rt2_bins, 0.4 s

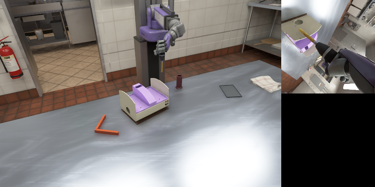R 614 -304 321, -22 -96 -19, 95 -18 -24, 0, tips 36 65 102, 19 31 75, 6 29 74, -8 26 68, -19 29 65. Base. Camera 1608 -723 711, -80 27 -53, 35 93 -6

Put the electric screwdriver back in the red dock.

0 111 190 108 129 128 103 255 128 128 128 128 128 128 128 128 128 128 128 128 128 128 128 128 128 128
